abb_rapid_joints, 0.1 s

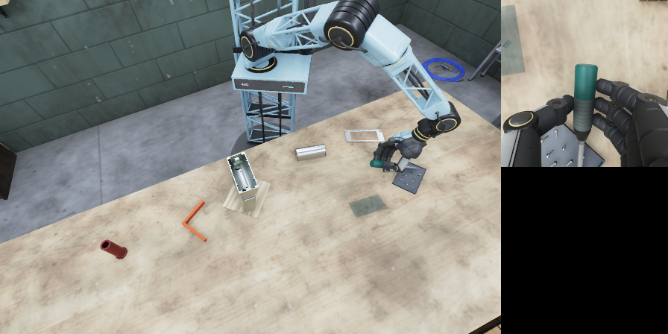R joints -46 59 29 84 -42 67 -103, 417 599 64, 9 -35 -93, -97 -26 0, 25, tips 0 -26 175, 30 24 178, 0 23 178, -30 22 178. Torso joints 505. Base. Camera 1110 251 970, -53 -20 -82, -21 97 -10
MoveAbsJ [-46.1,58.7,29.4,83.8,-41.5,67.2,-103.2], vmax, fine, tool0;
g_MoveTo 25.3;
Set_thumb [0.0,-25.5,175.2];
Set_index [30.3,23.6,177.5];
Set_middle [0.0,23.1,178.0];
Set_ring [-30.3,22.5,177.7];
Set_torso [504.9];
Set_base [0.0,0.0,0.0];

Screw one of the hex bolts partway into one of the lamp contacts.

MoveAbsJ [-46.6,59.3,29.6,82.3,-42.5,67.8,-105.6], vmax, fine, tool0;
g_MoveTo 10.5;
Set_thumb [0.0,-2.9,166.0];
Set_index [30.3,11.5,173.8];
Set_middle [0.0,9.2,173.1];
Set_ring [-30.3,8.9,172.9];
